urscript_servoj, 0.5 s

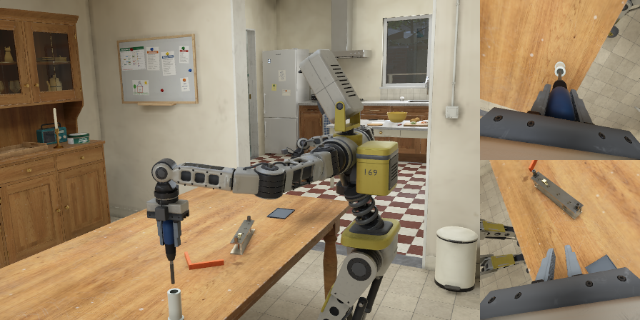R joints 67 80 -76 112 -69 60 -52, 403 -264 951, 15 55 -82, 96 -26 0, 20. L joints 82 83 -73 62 -95 98 -102, 361 639 1006, 0 -1 -100, -98 -18 0, 36. Torso joints 424. Base. Camera -454 1612 1481, 50 -85 -19, -87 -50 -4
servoj([1.1750, 1.3967, -1.3220, 1.9464, -1.2111, 1.0482, -0.9105]) # right
rq_move(209) # right
servoj([1.4351, 1.4535, -1.2692, 1.0794, -1.6513, 1.7113, -1.7771]) # left
rq_move(172) # left
set_torso([0.424])
set_base([0.000, 0.000, 0.0000])

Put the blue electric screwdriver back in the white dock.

servoj([1.1746, 1.3975, -1.3221, 1.9467, -1.2108, 1.0476, -0.9118]) # right
servoj([1.3521, 1.4657, -1.3022, 1.0942, -1.5991, 1.6036, -1.7707]) # left
rq_move(194) # left
set_base([0.000, 0.000, -0.0004])
